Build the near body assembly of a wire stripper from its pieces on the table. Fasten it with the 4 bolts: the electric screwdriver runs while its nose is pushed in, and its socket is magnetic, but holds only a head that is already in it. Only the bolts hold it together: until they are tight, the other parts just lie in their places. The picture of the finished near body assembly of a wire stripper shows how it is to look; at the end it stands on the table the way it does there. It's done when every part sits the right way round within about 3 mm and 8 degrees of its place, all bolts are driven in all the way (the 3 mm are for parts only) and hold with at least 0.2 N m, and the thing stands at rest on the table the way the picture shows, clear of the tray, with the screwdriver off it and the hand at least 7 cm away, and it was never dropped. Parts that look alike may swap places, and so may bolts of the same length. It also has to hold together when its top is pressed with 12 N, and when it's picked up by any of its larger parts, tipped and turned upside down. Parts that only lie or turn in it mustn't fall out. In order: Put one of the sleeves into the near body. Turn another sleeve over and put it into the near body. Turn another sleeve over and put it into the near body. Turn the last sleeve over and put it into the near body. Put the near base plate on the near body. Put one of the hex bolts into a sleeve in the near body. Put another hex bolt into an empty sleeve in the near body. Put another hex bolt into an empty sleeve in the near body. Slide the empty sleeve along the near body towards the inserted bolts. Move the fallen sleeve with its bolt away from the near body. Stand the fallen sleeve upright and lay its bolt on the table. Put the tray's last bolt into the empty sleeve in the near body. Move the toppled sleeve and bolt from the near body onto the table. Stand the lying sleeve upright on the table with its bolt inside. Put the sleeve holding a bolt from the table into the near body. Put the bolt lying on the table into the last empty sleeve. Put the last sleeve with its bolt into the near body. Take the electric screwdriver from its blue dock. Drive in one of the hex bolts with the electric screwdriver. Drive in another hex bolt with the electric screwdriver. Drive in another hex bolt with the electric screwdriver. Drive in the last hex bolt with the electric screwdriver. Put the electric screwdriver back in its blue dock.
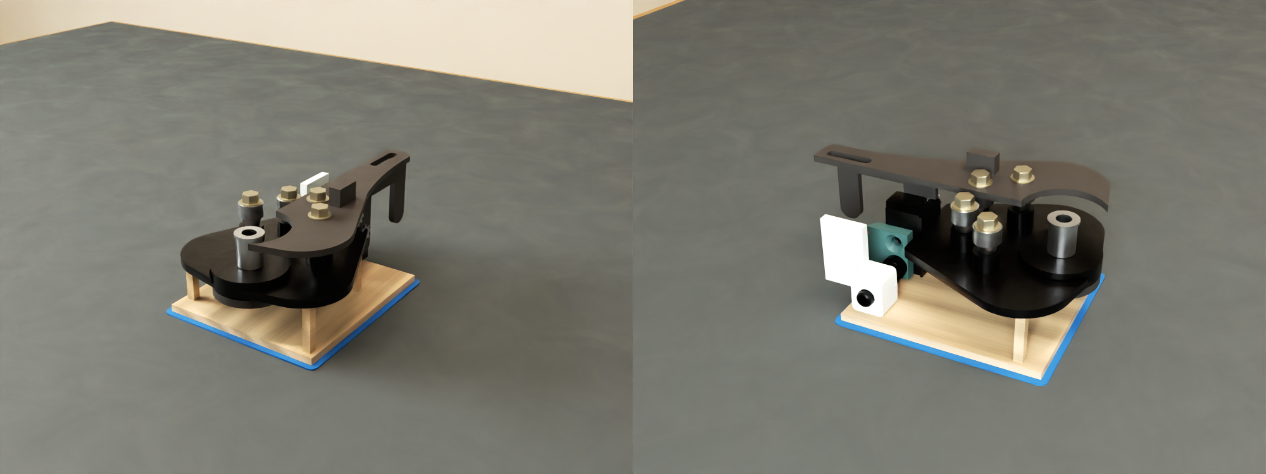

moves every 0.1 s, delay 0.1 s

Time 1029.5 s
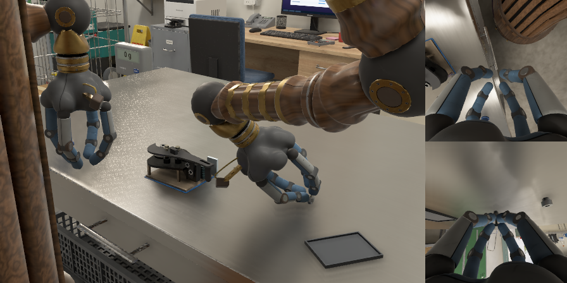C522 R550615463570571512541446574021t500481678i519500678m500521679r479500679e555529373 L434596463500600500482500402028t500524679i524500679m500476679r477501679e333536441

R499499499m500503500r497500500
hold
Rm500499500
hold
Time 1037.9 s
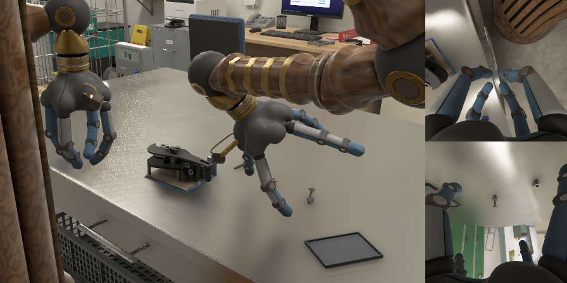C522 R548601462565574514539451578187t500397679i645500658m500604679r354500658e561523370 L434596463500600500482500402028t500524679i524500679m500476679r477501679e333536441

R504498499494490510500t500508500m500488500
R502498499495490510500t500507500m500488500
R502498499495490509500t500505500m500488500
R502498500495490509500t500506500m500488500
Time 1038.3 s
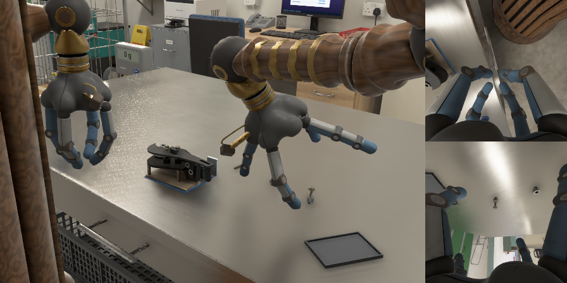C522 R549601462552584516532463587163t500407679i645500658m500590679r354500658e568516366 L434596463500600500482500402028t500524679i524500679m500476679r477501679e333536441

R502498501494490510500t500506500m500488500
R503499500494490510500t500507500m500488500e515480499
R504500500495490510500t500508500m500488500
R503499500495490510500t500508500m500488500
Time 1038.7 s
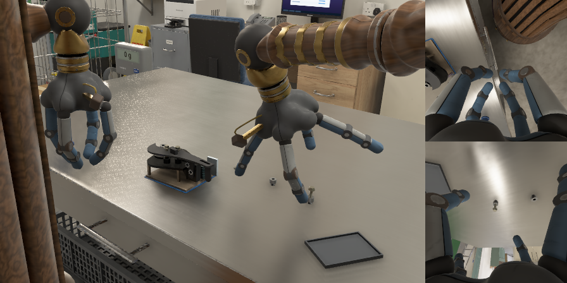C522 R550601463538592515523476594141t500415679i645500658m500576679r354500658e575508366 L434596463500600500482500402028t500524679i524500679m500476679r477501679e333535441

R503498499494490510500t500509500m500488500
R503498500494490509500t500509500m500488500
R502499500494490509500t500509500m500488500
R502499500495490510500t500509500m500488500
